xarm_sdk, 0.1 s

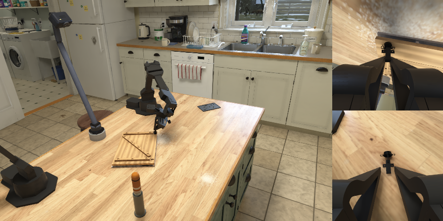R 124 -758 17, 42 50 -75, 76 -65 -1, 25. L 327 158 66, -55 -13 -83, 49 -85 -18, 7. Camera 1051 -849 784, -48 76 -44, 86 51 -5
right.set_servo_cartesian([123.5, -758.0, 16.7, -179.4, -41.1, 49.0])
right.set_gripper_position(319)
left.set_servo_cartesian([326.6, 157.5, 66.0, -167.4, 32.0, 36.5])
left.set_gripper_position(96)

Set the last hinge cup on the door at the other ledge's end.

right.set_servo_cartesian([124.7, -757.6, 14.9, -179.6, -41.1, 49.1])
right.set_gripper_position(99)
left.set_servo_cartesian([326.7, 157.5, 65.0, -167.7, 31.9, 36.4])
left.set_gripper_position(41)
